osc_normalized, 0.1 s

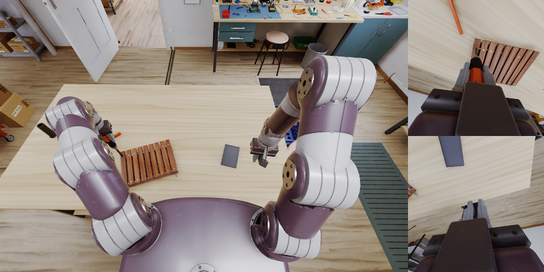R 351 -220 1054, -1 1 -100, -11 -99 -1, 12. L 474 501 980, -1 -1 -100, 34 -94 0, 31. Base. Camera 14 4 1731, 55 1 -83, 2 -100 0

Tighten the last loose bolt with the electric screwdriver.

[0.000, 0.000, 0.000, 0.000, 0.000, 0.000, 0.75, 0.003, -0.001, -0.002, 0.000, 0.000, 0.000, 1.00, 0.000, 0.000, 0.000]
